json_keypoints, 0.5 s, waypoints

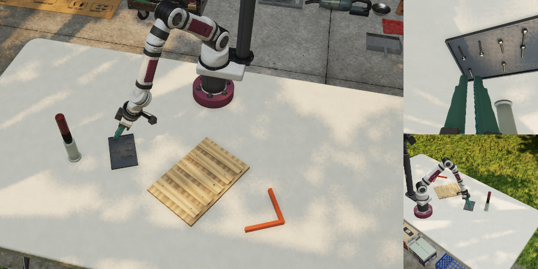R 329 -292 40, 4 -46 -89, 100 8 1, 9. Camera 1215 227 1241, -62 -14 -77, -23 97 1
{"arm": {"points": [324.2, -237.2, 146.3, 314.6, -293.4, 39.7, 343.7, -291.1, 39.9]}}

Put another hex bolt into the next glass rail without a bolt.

{"arm": {"points": [321.4, -241.1, 133.9, 312.4, -302.0, 29.8, 341.5, -299.5, 30.0]}}
